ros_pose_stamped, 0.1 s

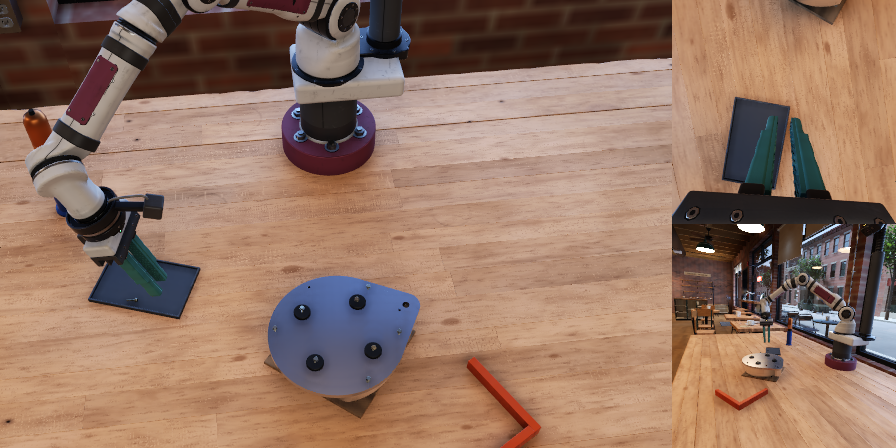R 341 -290 85, 3 31 -95, 97 -25 -5, 14. Camera 985 -111 954, -64 8 -77, 12 99 0
pose: {position: {x: 0.3407, y: -0.2898, z: 0.0855}, orientation: {x: -0.784, y: -0.601, z: -0.106, w: 0.113}}
gripper: {position: 0.0143}

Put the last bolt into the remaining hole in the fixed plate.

pose: {position: {x: 0.3223, y: -0.3208, z: 0.0574}, orientation: {x: -0.773, y: -0.632, z: -0.031, w: 0.039}}
